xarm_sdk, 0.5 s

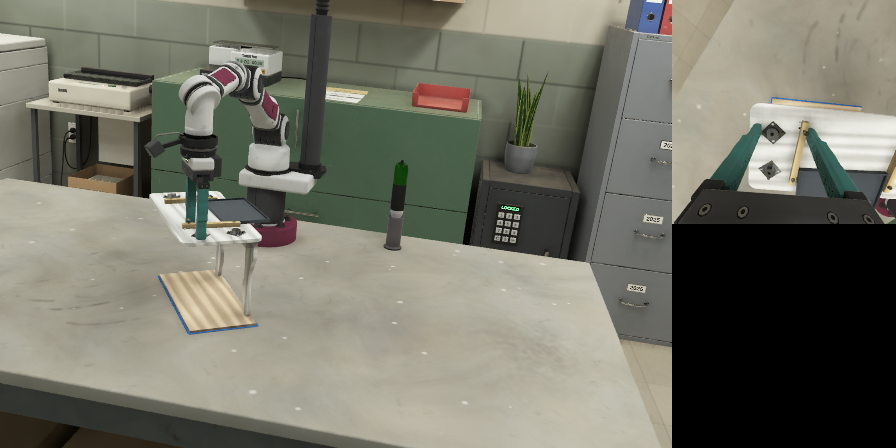R 543 12 204, 0 0 -100, -81 -58 1, 65. Camera 1778 473 669, -94 -15 -32, -19 98 9
arm.set_servo_cartesian([543.5, 12.5, 204.2, 179.7, 0.0, -54.2])
arm.set_gripper_position(694)

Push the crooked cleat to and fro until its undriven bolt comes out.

arm.set_servo_cartesian([544.4, 13.0, 205.4, 179.7, 0.0, -53.2])
arm.set_gripper_position(839)
